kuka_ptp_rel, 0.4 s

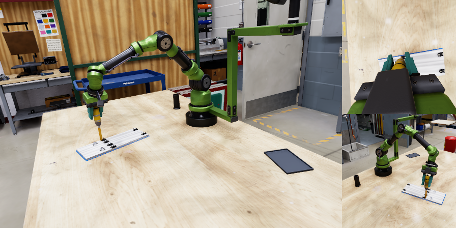R joints -18 40 -25 78 -29 69 62, 527 -70 138, 10 -42 -90, -97 -24 0, 34. Camera 621 1013 473, -38 -86 -33, -90 43 -8

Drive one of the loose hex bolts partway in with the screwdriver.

PTP_REL {A1 -0.01, A2 -0.22, A3 -0.06, A4 -0.27, A5 -0.16, A6 0.55, A7 -0.36}
GRIP(0.0)
